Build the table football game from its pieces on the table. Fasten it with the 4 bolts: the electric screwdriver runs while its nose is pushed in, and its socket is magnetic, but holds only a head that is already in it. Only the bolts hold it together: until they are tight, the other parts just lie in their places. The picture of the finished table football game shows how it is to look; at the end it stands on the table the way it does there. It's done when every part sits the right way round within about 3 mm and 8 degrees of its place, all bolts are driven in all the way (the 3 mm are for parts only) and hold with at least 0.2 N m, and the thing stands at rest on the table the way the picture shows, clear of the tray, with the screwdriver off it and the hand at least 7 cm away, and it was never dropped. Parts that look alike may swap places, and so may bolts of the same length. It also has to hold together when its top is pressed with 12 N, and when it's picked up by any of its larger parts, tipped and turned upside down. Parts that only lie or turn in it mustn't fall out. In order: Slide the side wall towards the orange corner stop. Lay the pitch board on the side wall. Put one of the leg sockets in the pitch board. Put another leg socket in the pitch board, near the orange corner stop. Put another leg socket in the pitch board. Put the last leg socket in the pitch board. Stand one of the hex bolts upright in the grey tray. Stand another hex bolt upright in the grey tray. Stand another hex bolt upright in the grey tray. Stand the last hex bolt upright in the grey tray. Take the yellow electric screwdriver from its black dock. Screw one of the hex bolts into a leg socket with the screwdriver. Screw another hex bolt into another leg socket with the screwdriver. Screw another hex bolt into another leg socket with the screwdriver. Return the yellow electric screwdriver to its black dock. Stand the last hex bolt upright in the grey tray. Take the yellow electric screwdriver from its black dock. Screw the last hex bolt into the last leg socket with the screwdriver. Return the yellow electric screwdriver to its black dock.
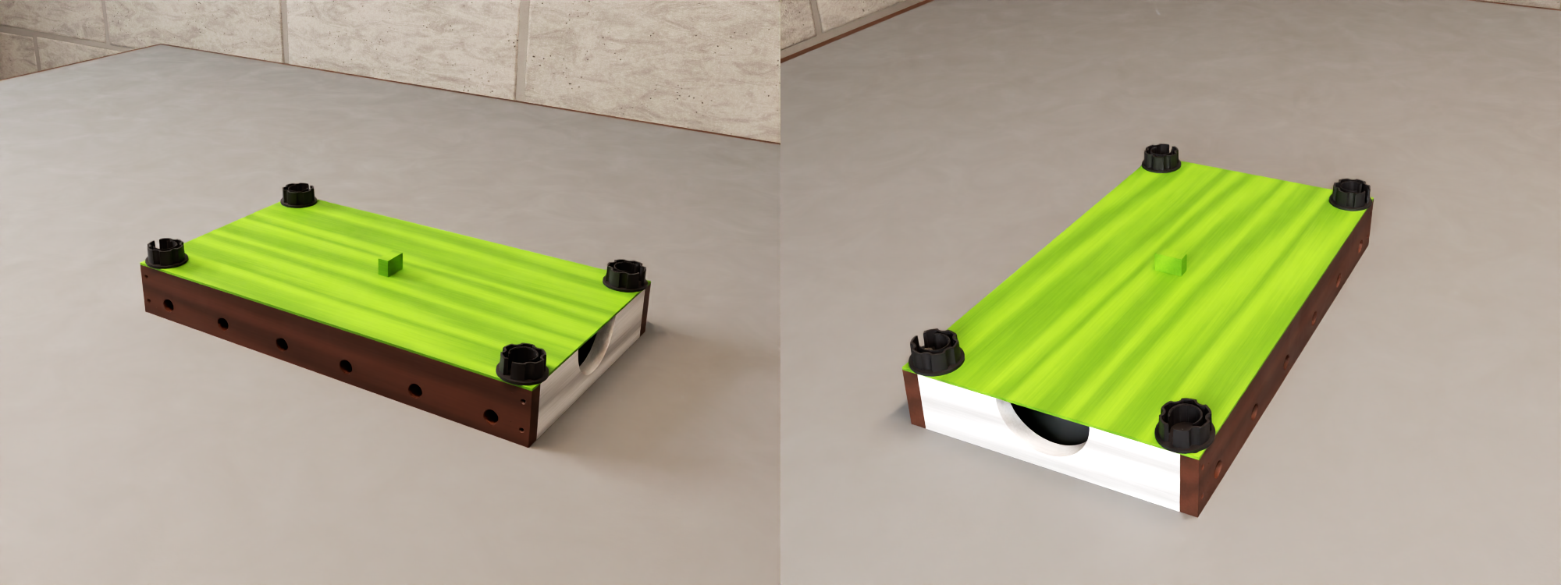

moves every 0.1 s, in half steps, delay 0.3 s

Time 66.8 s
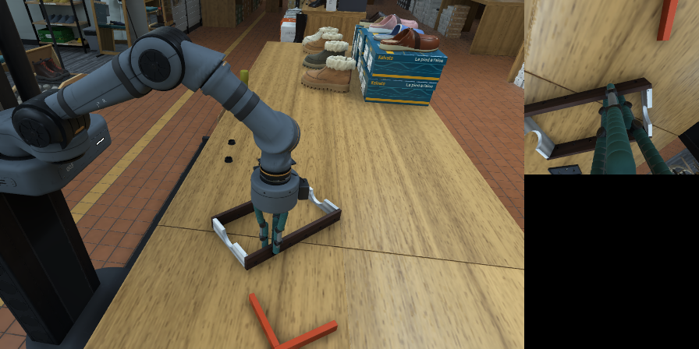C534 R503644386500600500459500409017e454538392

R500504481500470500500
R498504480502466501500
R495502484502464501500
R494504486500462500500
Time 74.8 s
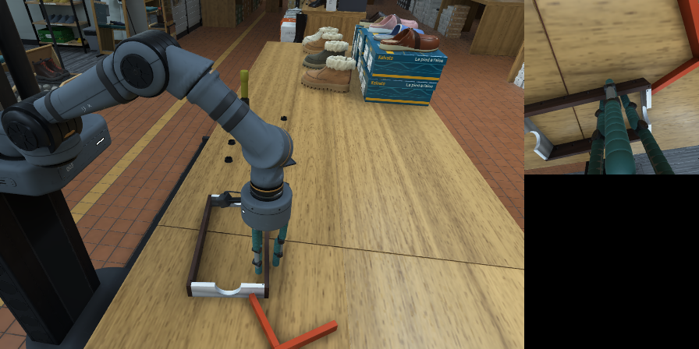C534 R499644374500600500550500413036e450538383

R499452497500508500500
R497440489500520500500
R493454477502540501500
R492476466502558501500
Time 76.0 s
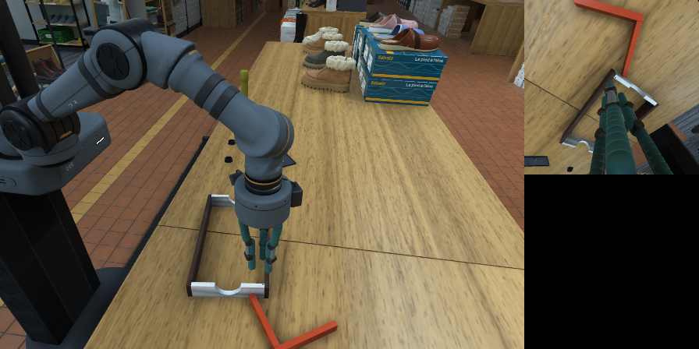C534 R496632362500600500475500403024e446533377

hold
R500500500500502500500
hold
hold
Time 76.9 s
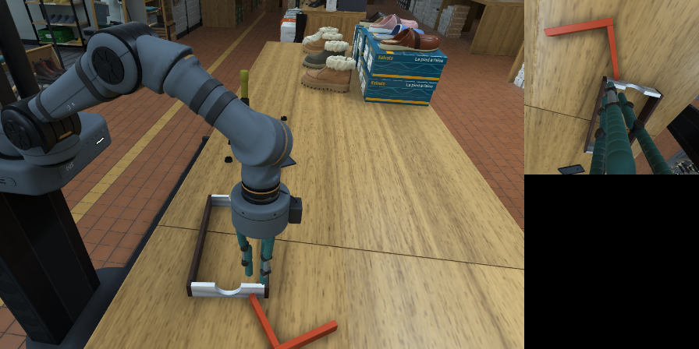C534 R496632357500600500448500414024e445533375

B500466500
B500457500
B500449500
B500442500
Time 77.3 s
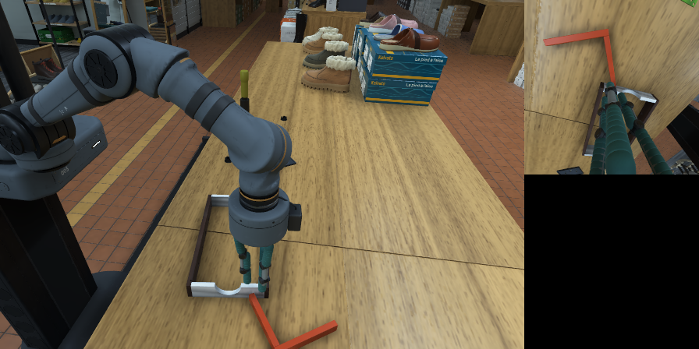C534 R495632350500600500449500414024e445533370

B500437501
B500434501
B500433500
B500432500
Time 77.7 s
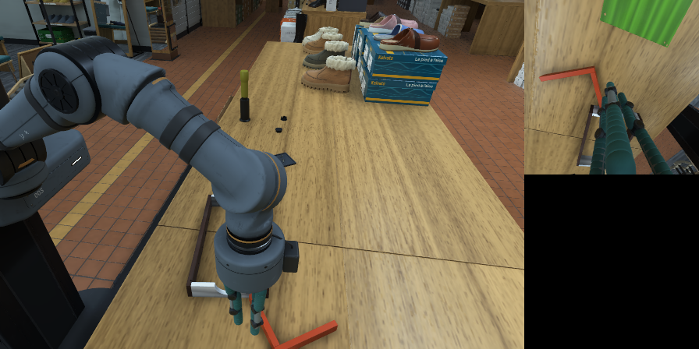C534 R491632328500600500449500414024e442533349

B500433500
B499436500
B499440500
B500446501
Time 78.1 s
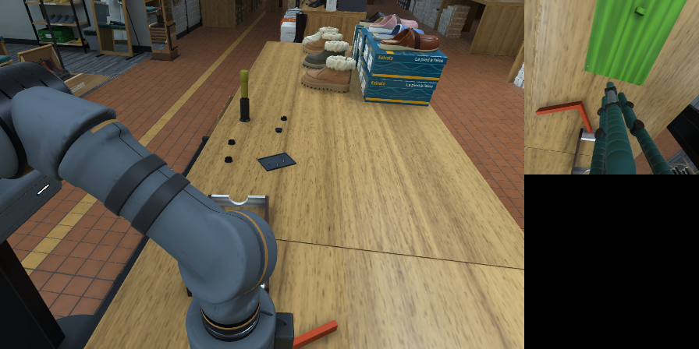C534 R488632299500600500449500414024e438533320

R502500501 B500453501
B500461500
B500470500
B500480500
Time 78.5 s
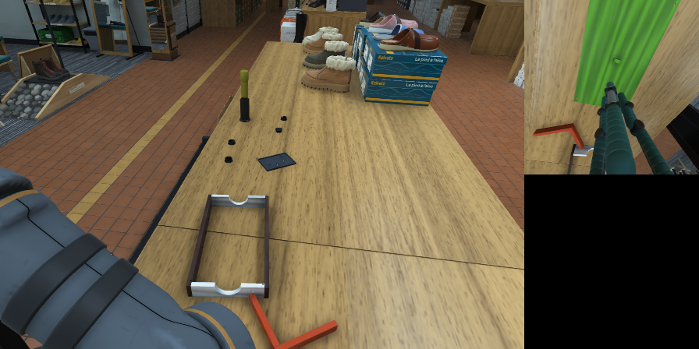C534 R484632274500600500449500414024e434533294

B500490500
R501500503498500499500
hold
hold
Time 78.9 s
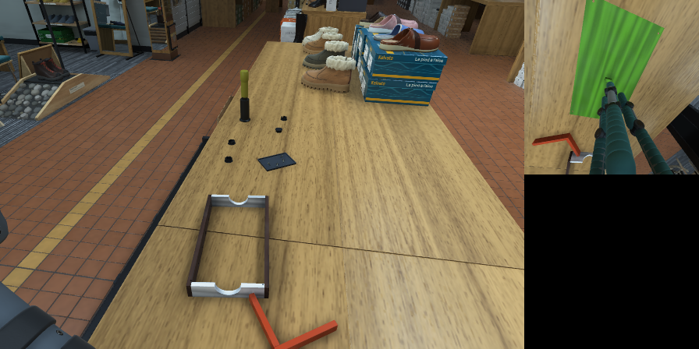C534 R483632262500600501449500414024e433534280

hold
hold
hold
hold
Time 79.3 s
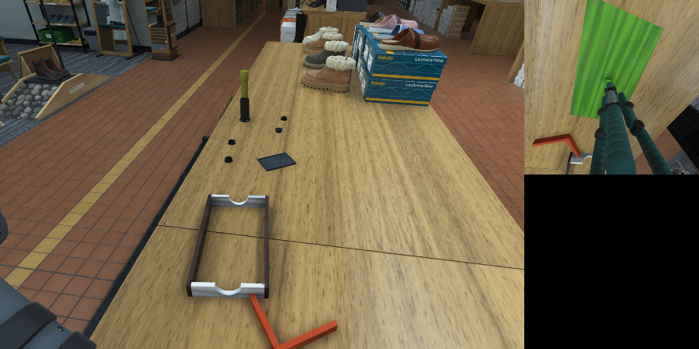C534 R483632262500600500449500414024e432533280

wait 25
R500508500
R498518499
R498532499
R503538499
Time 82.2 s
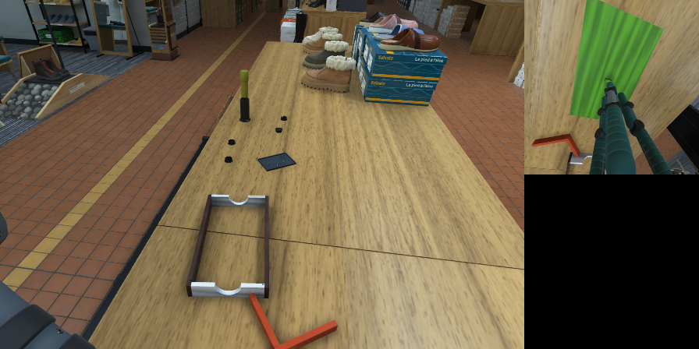C534 R483632262500600500449500414024e432533280

R503542499
R502540501
R500534500
R502528501
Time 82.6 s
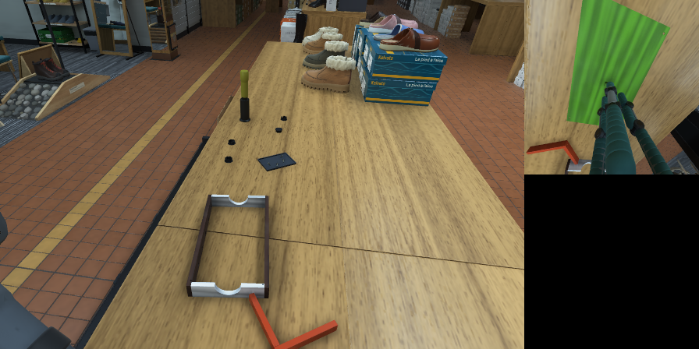C534 R483639262500600500449500414024e434536279

R502522501
R501518498
R501512498
hold
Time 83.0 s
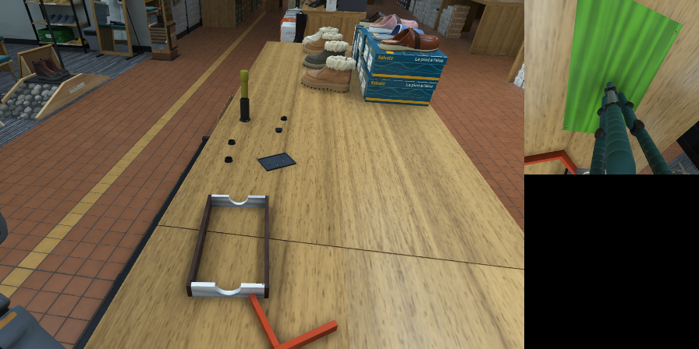C534 R483647262500600500449500414024e436541279

hold
R500500500500500500476
hold
hold
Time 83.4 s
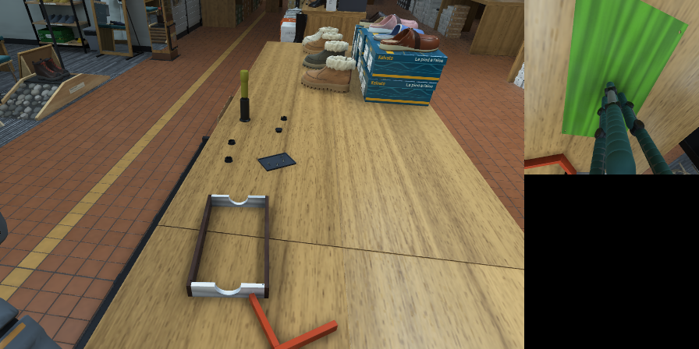C534 R483649262500600500449500414024e437542278

hold
hold
hold
hold
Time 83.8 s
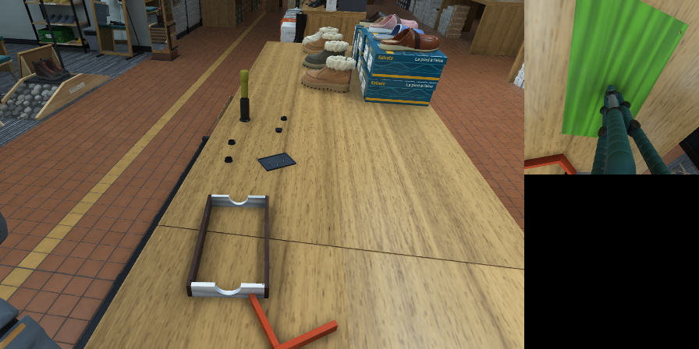C534 R483649262500600500449500414011e437542278

R500498500
hold
hold
hold
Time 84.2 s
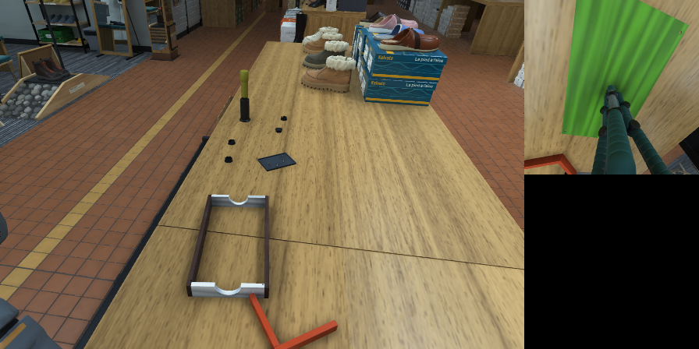C534 R483649262500600500449500414010e437542278

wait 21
R500490500
R497478503
R493458510
R483444522
R470450541
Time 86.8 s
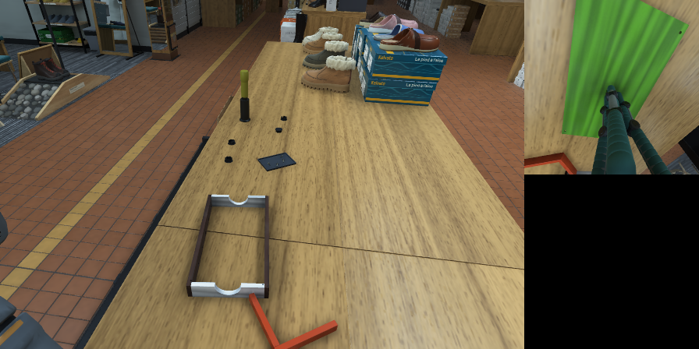C534 R483647262500600500449500414009e436542278

R456466560
R448480572
R445486575501498503500
R451488570
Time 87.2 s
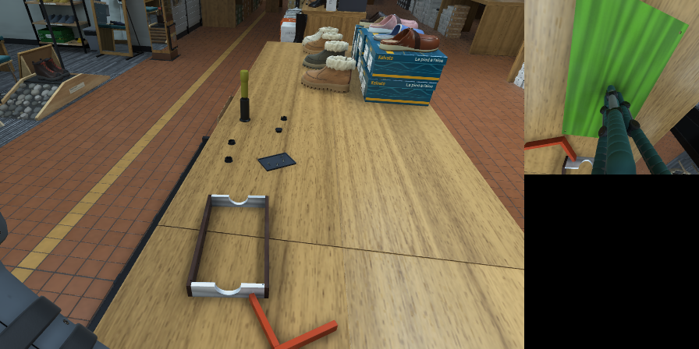C534 R478637268501600500449500414009e432532282

R458490560
R472496544
R483500526
R495502511
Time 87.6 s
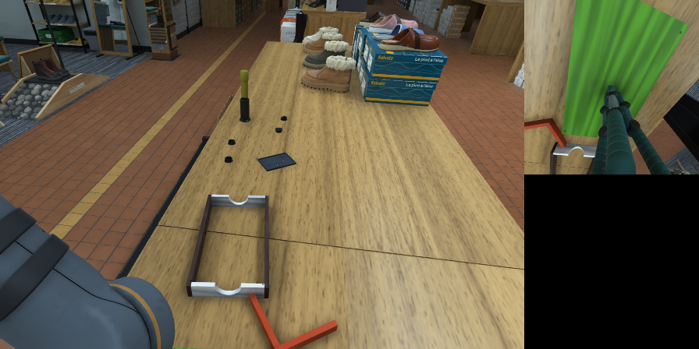C534 R467634284500600499449500414009e425521290

hold
R500500500
hold
hold
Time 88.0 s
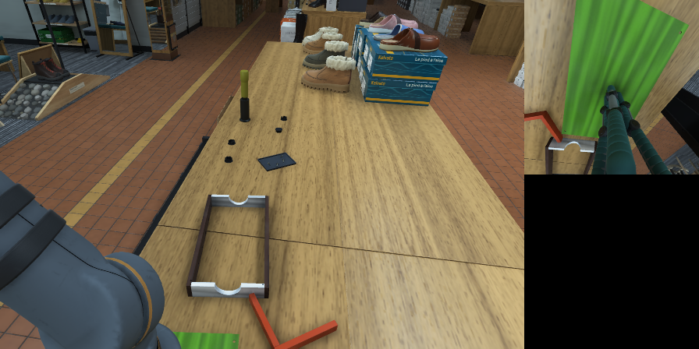C534 R464634289500600500449500414009e423519294

hold
B500504500
B500513500
B500523500
B500532500
B500541500
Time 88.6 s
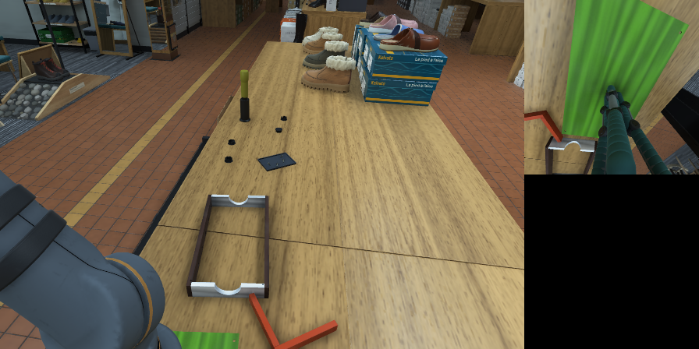C534 R464634289500600500449500414009e423519294

B501549500
B501555500
B500560500
B500564500
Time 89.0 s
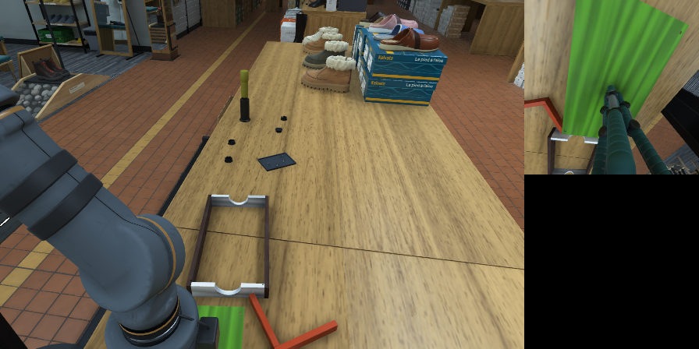C534 R466634304500600500449500414009e425519307

B500568500
B500569500
B500569500
B500568500
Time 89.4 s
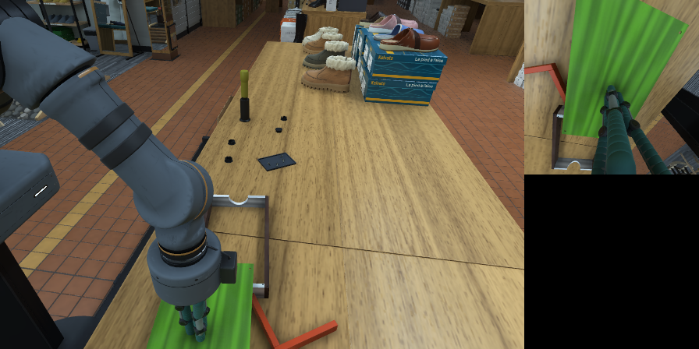C534 R470634331500600500449500414009e428519332

B501565500
B501561500
B500556500
B500550500
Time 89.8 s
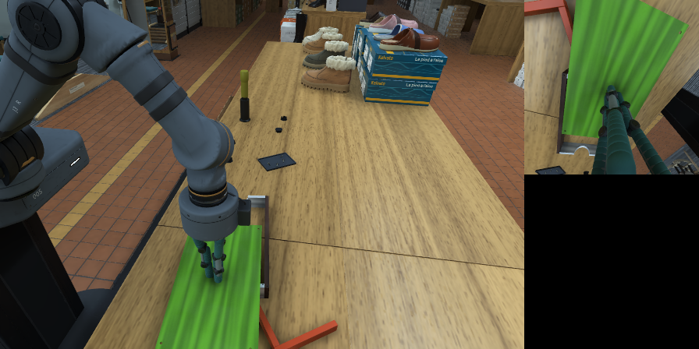C534 R474634360500600500449500414009e432519362

B500542500
B500534500
B500524500
B500515500
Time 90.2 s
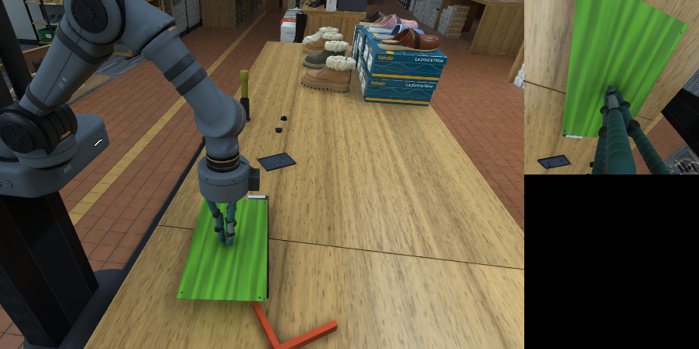C534 R477634384500600500449500414009e436519386

hold
hold
hold
hold
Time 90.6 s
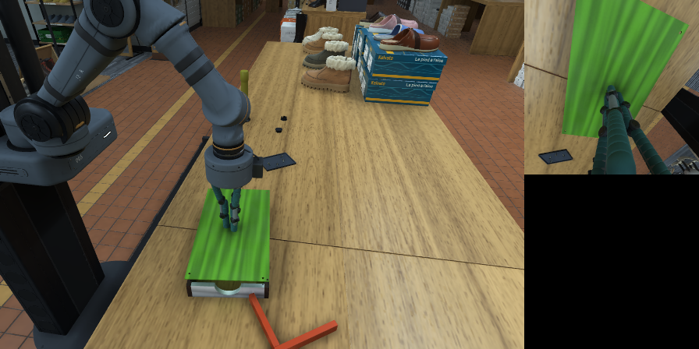C534 R479634393500600500449500414009e437519398

hold
hold
hold
hold
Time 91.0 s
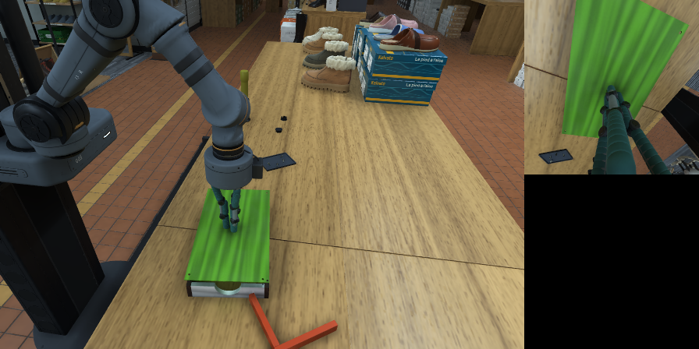C534 R479634392500600500449500414009e437519397

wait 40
R500502500
R499508502
R499514504
R501518504500498500500
R501516504
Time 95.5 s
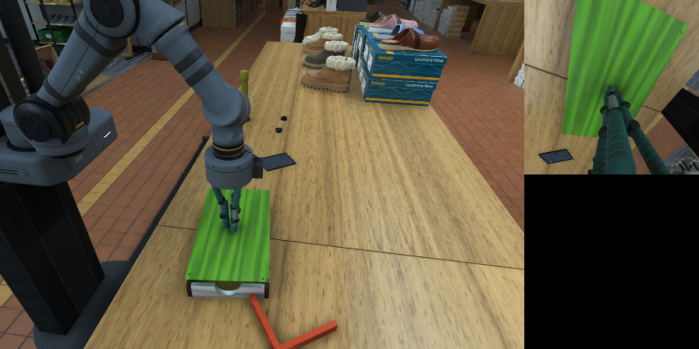C534 R479634392500600500449500414009e437519398

R499510502
R498506499
R499504497
R498504499
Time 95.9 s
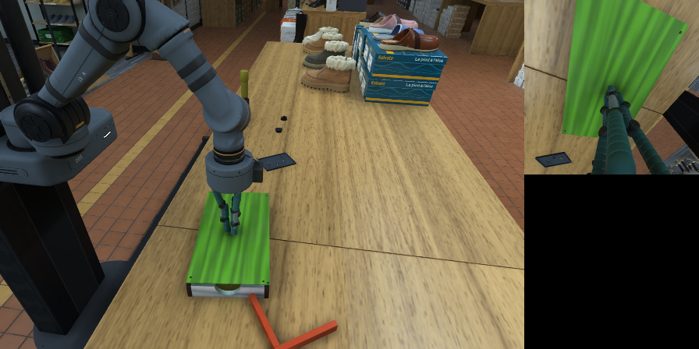C534 R479638393499600500450500413009e439520398

R500504500
R500504500
R500506500
R500506500
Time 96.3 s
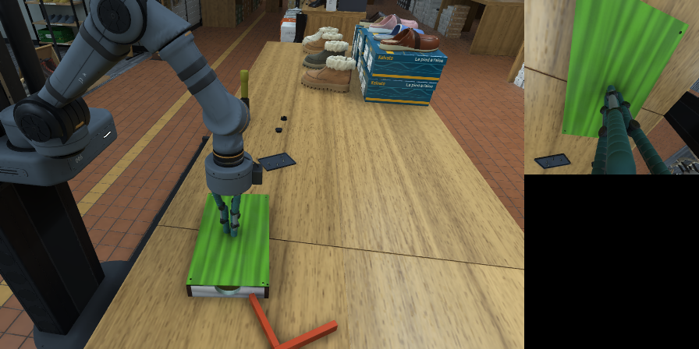C534 R478639393500600500450500413009e439521398

hold
hold
hold
hold
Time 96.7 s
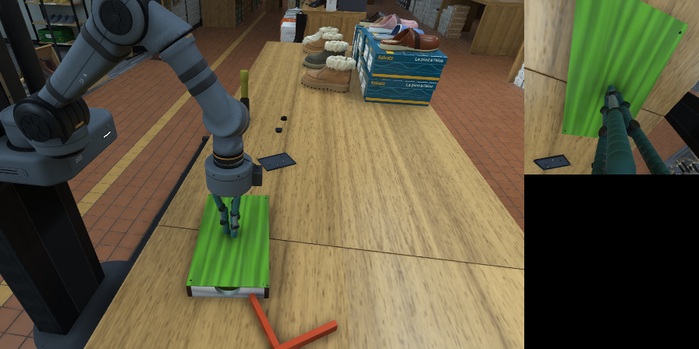C534 R478640393500600500450500413009e440521398

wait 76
R500502500500500500514
R500502500500500500512
hold
hold
hold
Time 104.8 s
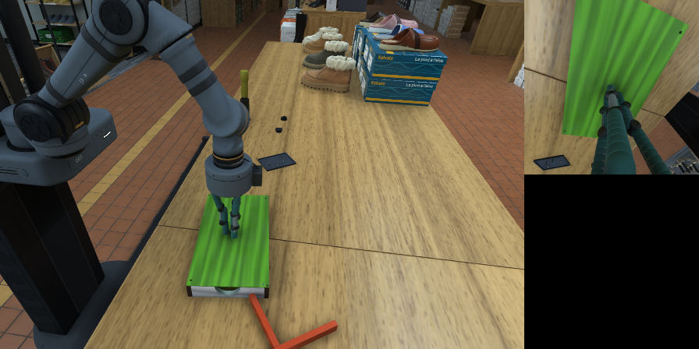C534 R478640393500600500450500413016e440521398

R500494500
R501480503500500500516
R498464520500502500500
R492456546500506500500
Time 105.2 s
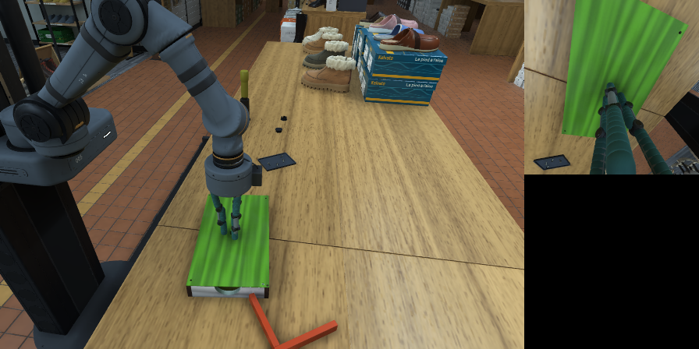C534 R478640393500600500450500413021e440521398

R490466572500512500500
R492486592500514500500
R493498603499514502500
R492500605499516502500
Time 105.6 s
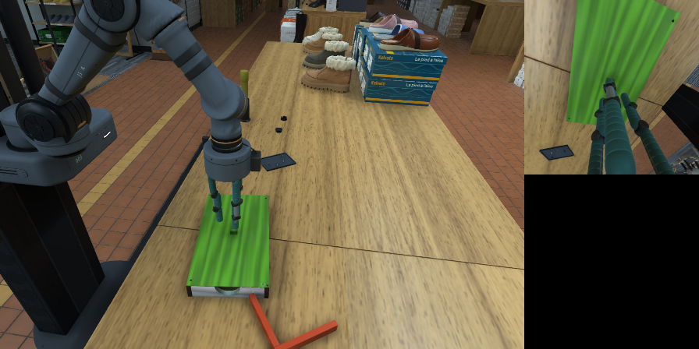C534 R477632400500600500447500415037e436517401

R492500606500516500500
R492500606500516500500
R492498606502514501500
R492498606502514501500
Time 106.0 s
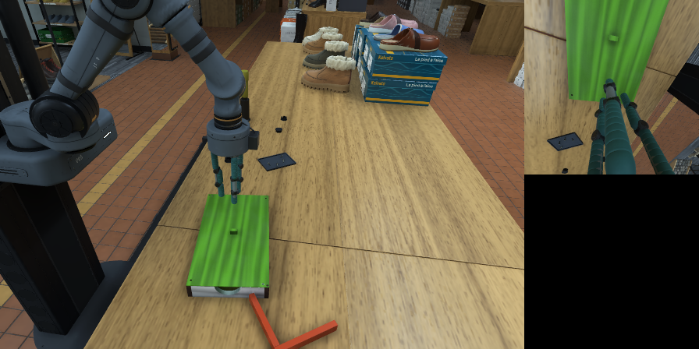C534 R476631422500600499438499422038e436514414

R491500602502516501500
R489506601500516500500
R489508603500514500500
R487506603500514500500
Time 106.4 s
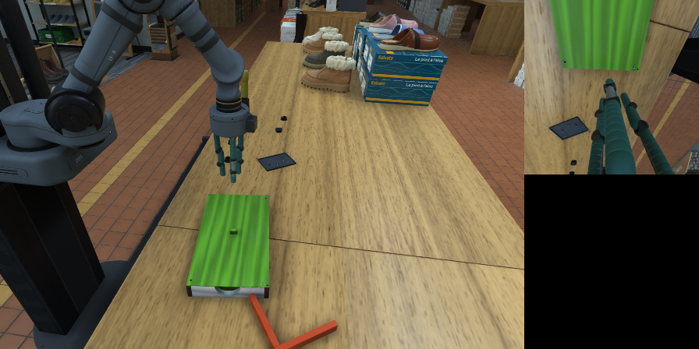C534 R474631444500600500429500429038e436514429

R489510603503516499500
R494516607503516499500
R496520606500514500500
R493516603500514500500
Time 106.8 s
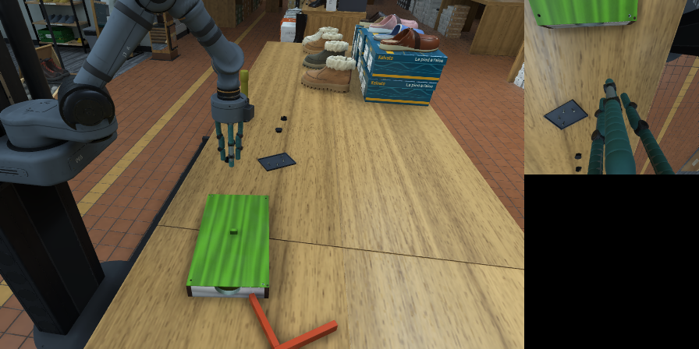C534 R472632467499600499422499438038e437516444

R489514601503514499500
R487516601503514499500
R489516603501516498500
R489514603501516498500
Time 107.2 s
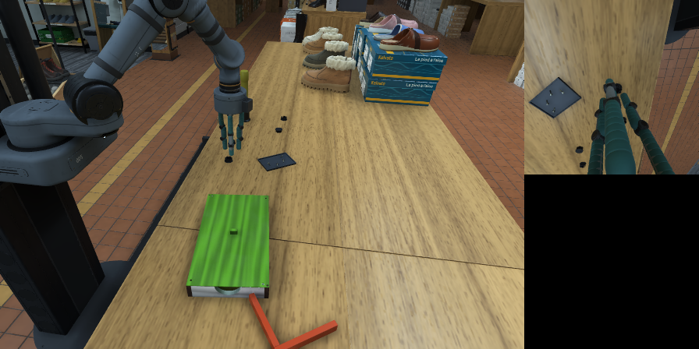C534 R470636489499600499415499447038e438521460

R488512597503514499500
R491512589503512499500
R495516563500508500500e498534541
R496522532500504500500
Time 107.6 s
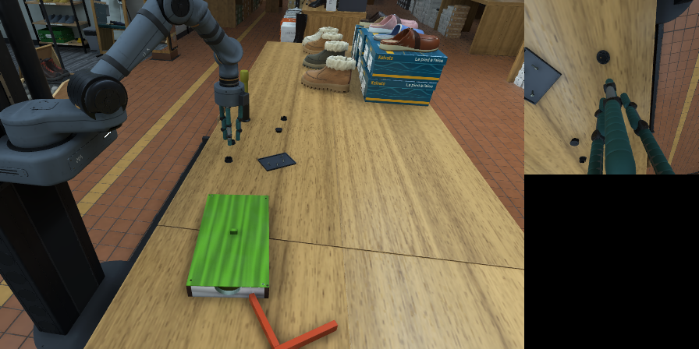C534 R467639512499600500409499458038e437527476

R500516508
R499506502
hold
hold
